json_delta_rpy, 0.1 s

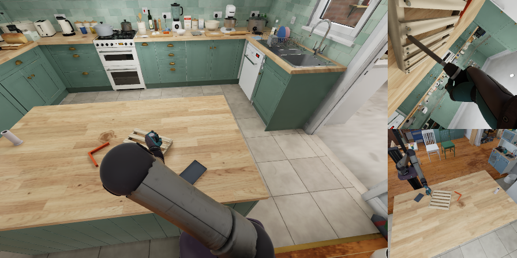R 607 253 193, 86 -50 -12, 49 86 -14, 0, tips 35 64 102, 20 38 67, 5 37 67, -9 33 63, -22 32 60. Base. Camera 21 145 807, 70 -9 -71, -13 -99 0

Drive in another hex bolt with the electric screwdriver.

{}
